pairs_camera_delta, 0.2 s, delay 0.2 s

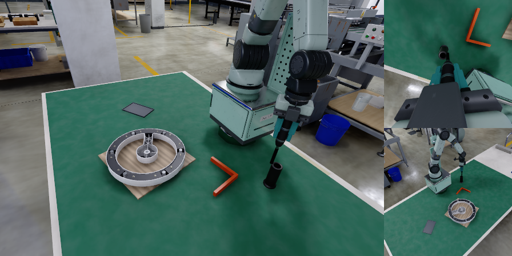R 286 21 659, -6 81 58, -92 -27 28, 29. Camera 616, 6 -81 -58

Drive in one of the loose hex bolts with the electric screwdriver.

position x=-90 y=-18 z=-8 rotation rx=+0.1 ry=-0.3 rz=+0.3 grip=-29
